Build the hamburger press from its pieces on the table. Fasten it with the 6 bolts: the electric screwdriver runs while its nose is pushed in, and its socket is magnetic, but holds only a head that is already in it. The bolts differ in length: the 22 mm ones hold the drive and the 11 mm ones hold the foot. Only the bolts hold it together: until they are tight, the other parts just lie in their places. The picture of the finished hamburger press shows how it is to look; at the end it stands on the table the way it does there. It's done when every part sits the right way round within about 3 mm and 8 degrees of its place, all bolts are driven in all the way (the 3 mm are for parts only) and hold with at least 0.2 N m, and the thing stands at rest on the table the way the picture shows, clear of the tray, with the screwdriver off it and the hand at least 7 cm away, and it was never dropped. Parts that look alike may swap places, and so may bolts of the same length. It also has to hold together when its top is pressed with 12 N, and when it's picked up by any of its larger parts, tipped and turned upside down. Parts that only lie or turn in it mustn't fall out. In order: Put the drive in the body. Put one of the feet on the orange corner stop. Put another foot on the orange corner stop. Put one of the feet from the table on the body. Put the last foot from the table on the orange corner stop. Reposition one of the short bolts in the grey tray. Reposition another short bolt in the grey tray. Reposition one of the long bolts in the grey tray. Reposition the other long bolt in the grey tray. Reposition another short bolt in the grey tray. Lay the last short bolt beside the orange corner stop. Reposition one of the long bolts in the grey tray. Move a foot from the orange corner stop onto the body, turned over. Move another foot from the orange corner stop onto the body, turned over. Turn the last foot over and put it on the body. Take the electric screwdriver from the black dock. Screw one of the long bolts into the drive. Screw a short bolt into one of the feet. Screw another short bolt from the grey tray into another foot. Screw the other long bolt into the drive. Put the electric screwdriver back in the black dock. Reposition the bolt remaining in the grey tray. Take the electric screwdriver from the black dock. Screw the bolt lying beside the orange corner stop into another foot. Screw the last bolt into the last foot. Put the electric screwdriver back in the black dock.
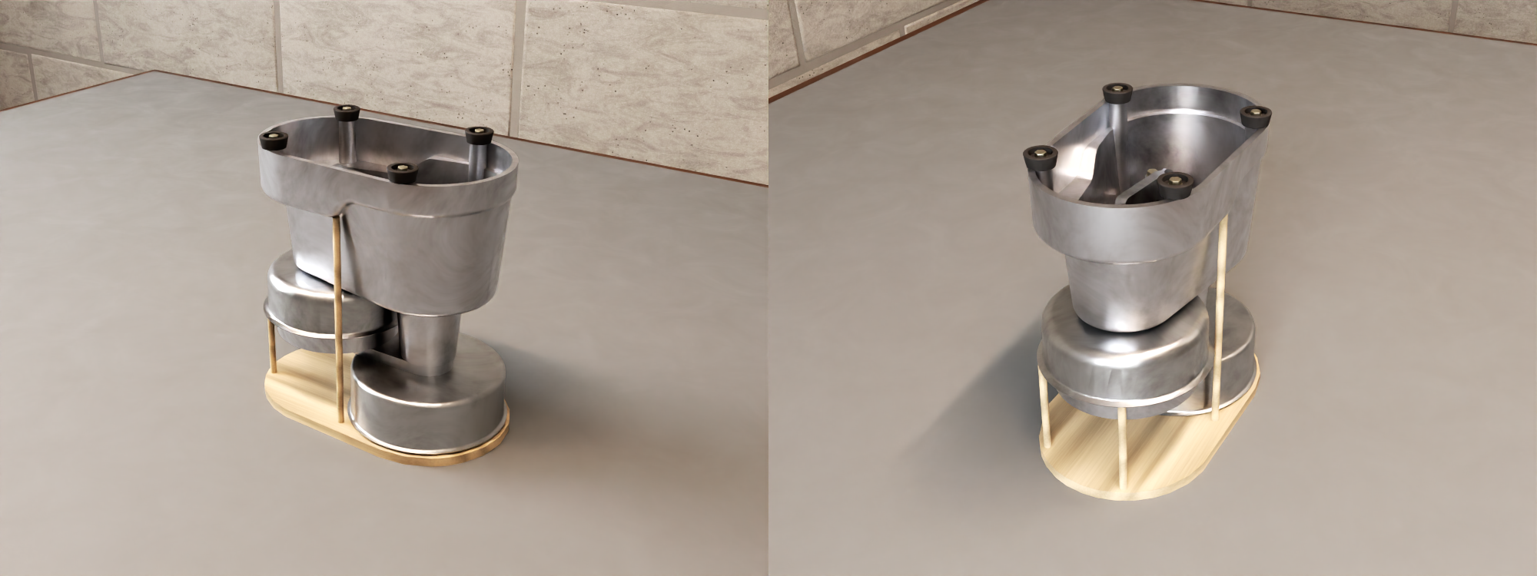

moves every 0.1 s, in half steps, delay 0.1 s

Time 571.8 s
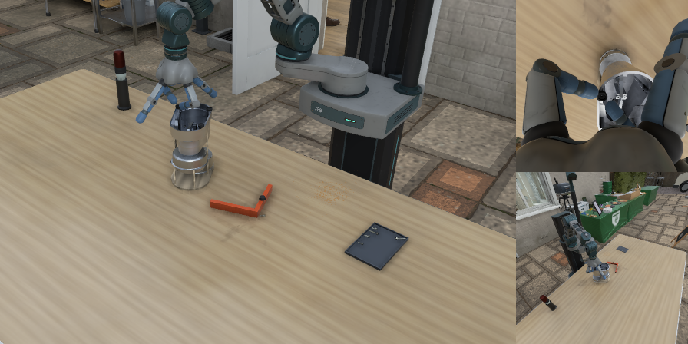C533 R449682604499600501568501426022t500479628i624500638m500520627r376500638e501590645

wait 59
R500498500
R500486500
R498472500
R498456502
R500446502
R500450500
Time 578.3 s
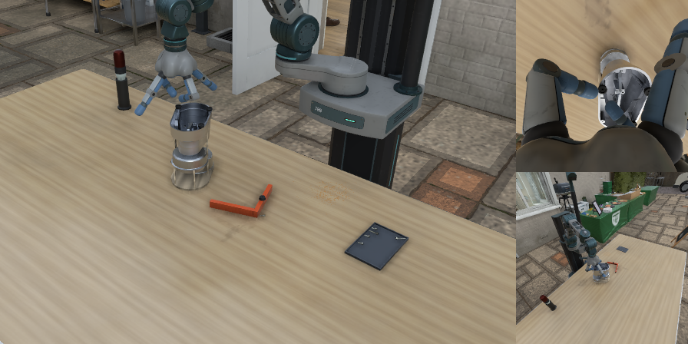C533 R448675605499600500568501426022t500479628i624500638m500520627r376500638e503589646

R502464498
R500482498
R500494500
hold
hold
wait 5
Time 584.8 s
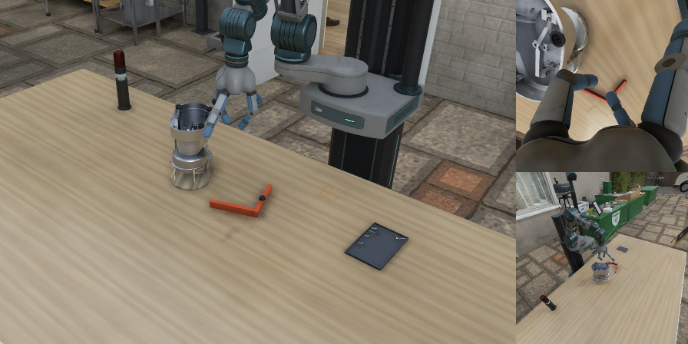C533 R490681584497600498586501449027t500477657i624500638m500523657r376500638e519583645

R556562432496480501500
R551562429496482501500
R545562428496484501500e502534428
R538566426498486500500
R530568436498488498500
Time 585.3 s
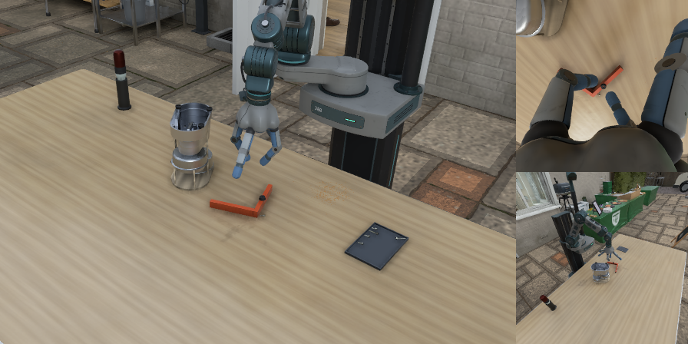C533 R503698565497600496593501464027t500477657i624500638m500523657r376500638e520589626

R521570446
R512562464496498501500
R506550482
R501538494498500500500
R498528498
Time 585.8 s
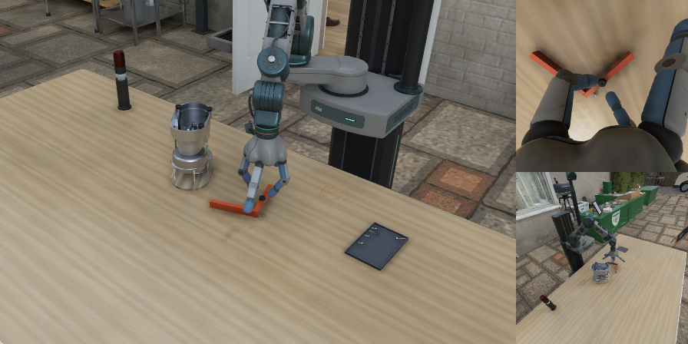C533 R508714555497600495595501468027t500477657i624500638m500523657r376500638e520599610

R498518500
R500508500
hold
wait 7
R500502500
R500506502
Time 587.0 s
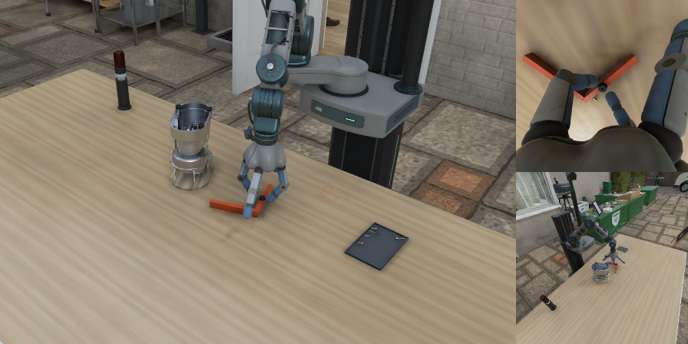C533 R507717555498600494595500468027t500477657i624500638m500523657r376500638e519601608

R500508502t500505500m500496500
hold
Rt500505500m500496500
Rt500505500m500496500
Rt500505500m500496500
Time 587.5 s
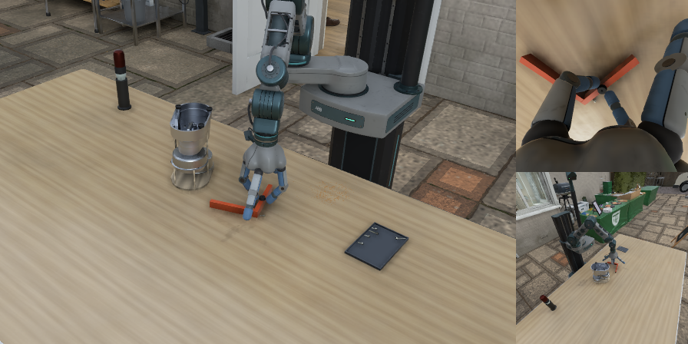C533 R507719555498600495595500468019t500482657i624500638m500519657r376500638e519601608

Rt500505500m500495500
Rt500501499i499500500m500498499r501500501
Ri499500501
R503500503i497500502r502500502
R504494509i497500503
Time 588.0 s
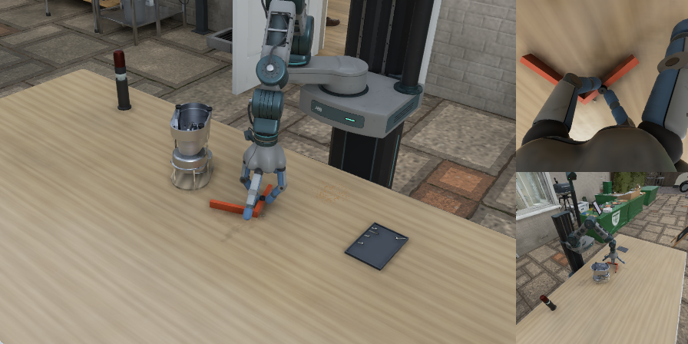C533 R507718555498600494595500468015t500484658i623500639m500518658r376500639e519601608

R506490517i497500503
R510492526r501500501
R512496534
R510500537i501500499
R510500537
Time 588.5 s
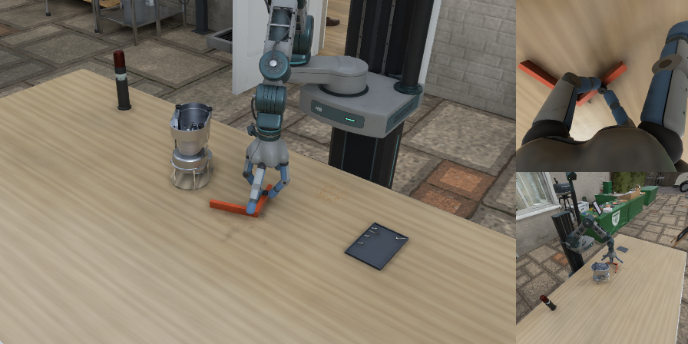C533 R510717561498600494595501468015t500484657i620500642m500518657r378500640e520598612

R510500537
R510498535
R510500537
R510502535
R509502529
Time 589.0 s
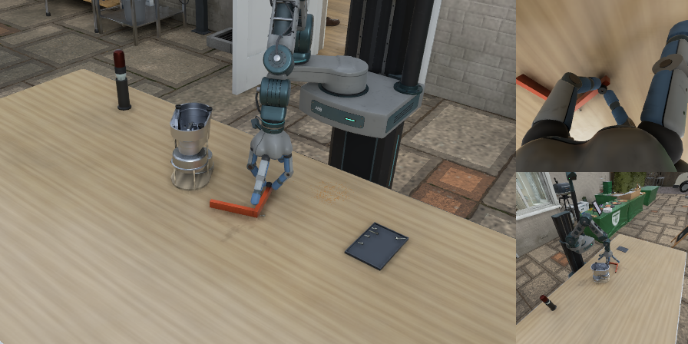C533 R512717570497600494595501468015t500484657i621500641m500518657r378500640e522595617

R507502521e504500516
R504502509
hold
hold
R500500500
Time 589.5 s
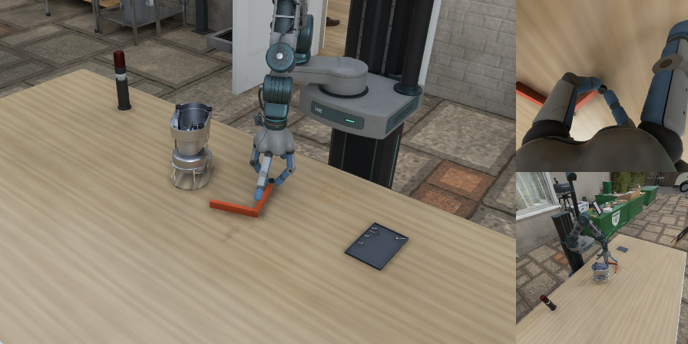C533 R514718575498600494595501468015t500484657i621500641m500518657r378500640e523595621

hold
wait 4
R498502498
R497504497
R500506498
R502506500
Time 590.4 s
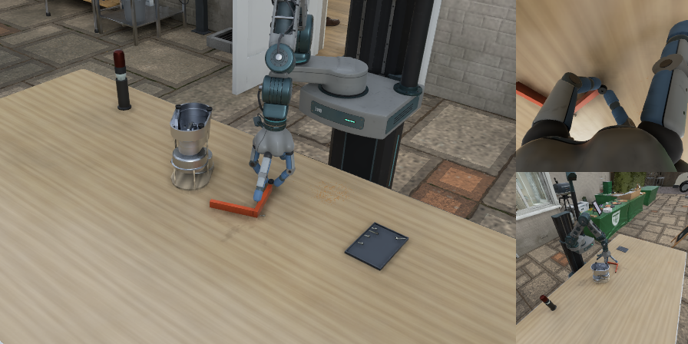C533 R513718574498600494595500468015t500484657i621500641m500518657r378500640e522595620

R500504500
R500504498
R498504498
R500504498
R500504498
